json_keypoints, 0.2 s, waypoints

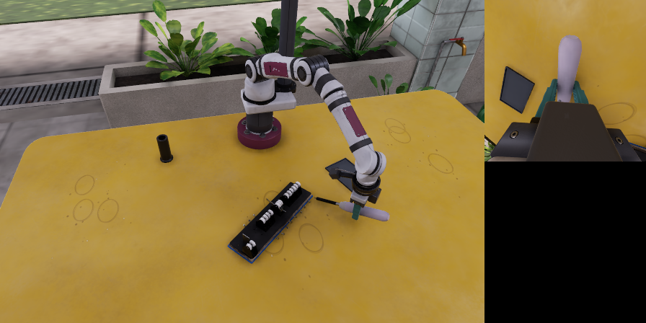R 465 196 51, -17 16 -97, 69 -69 -23, 30. Camera 1053 -237 860, -73 11 -68, 18 98 -2
{"arm": {"points": [485.2, 176.5, 167.3, 447.5, 212.9, 56.6, 481.8, 178.7, 44.8]}}

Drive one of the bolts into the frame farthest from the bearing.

{"arm": {"points": [488.1, 179.0, 168.0, 460.9, 205.4, 53.7, 474.7, 191.7, 49.0]}}
